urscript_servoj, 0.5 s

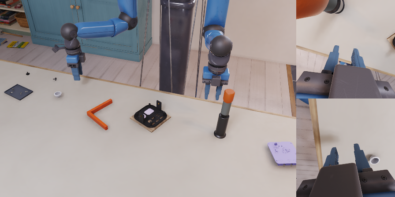R joints 31 -8 111 0 -103 -136, 341 -367 68, 0 1 -100, 96 27 0, 40. L joints 10 -7 120 0 -113 0, 375 268 121, 0 0 -100, 17 -99 0, 32. Torso joints 716. Base. Camera 1292 293 807, -74 -24 -62, -31 95 0
servoj([0.5340, -0.1434, 1.9421, 0.0085, -1.7991, -2.3787]) # right
rq_move(148) # right
servoj([0.1735, -0.1226, 2.0918, 0.0009, -1.9668, -0.0008]) # left
rq_move(167) # left
set_torso([0.716])
set_base([0.000, 0.000, 0.0000])

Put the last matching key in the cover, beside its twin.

servoj([0.8381, -0.0321, 1.7661, -0.0013, -1.7294, -2.8204]) # right
set_base([0.000, 0.000, -0.0002])
